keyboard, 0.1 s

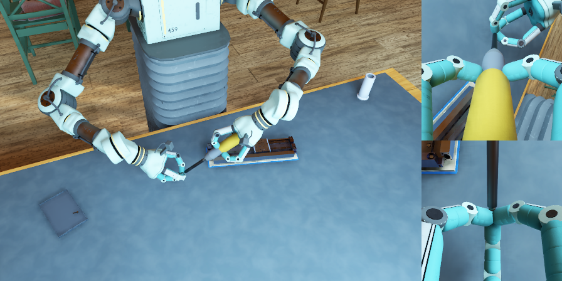R -90 932 716, 77 64 8, -22 38 -90, 0, tips 0 -6 133, 7 4 133, -7 5 132. L 26 827 727, -72 68 -10, -68 -73 -8, 24, tips 0 21 131, 16 -10 132, -18 -10 132. Base. Camera 986, 0 73 68, 100 0 0

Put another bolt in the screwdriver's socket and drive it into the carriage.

R> d1 f1 L> x15
